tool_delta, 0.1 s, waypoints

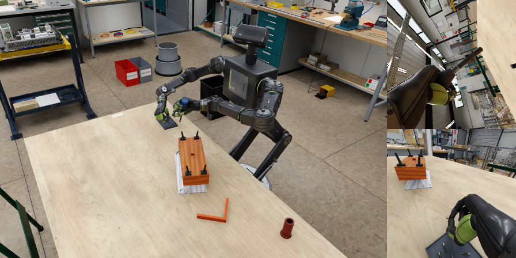R -146 1052 1618, 43 82 -39, -46 -17 -87, 0, tips 18 40 106, 20 52 108, 7 45 63, -10 43 56, -22 42 51. L -81 808 1319, -72 24 -65, 69 21 -69, 0, tips 16 -43 124, 17 -53 123, 6 -42 79, -10 -38 76, -23 -36 73. Base. Camera 1103, 1 56 83, 100 -2 0

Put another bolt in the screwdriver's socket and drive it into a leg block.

R524513502483530513500t501504498i501496498m500500501r500500500l500500500 L517455450507487497500t501487495i502512495m500498494r500498490l502498486 B500499500
